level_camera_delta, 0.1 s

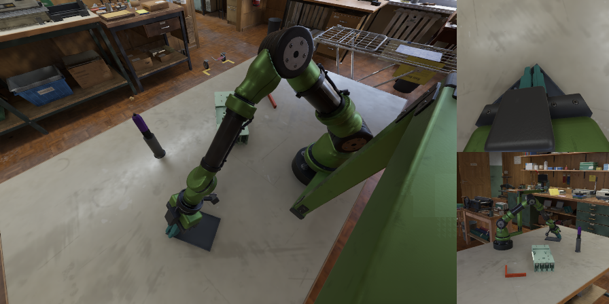R -169 515 74, -48 79 -39, -63 0 78, 6. Camera 536, 0 81 58, 100 0 0

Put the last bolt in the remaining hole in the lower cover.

R500500500500500500494
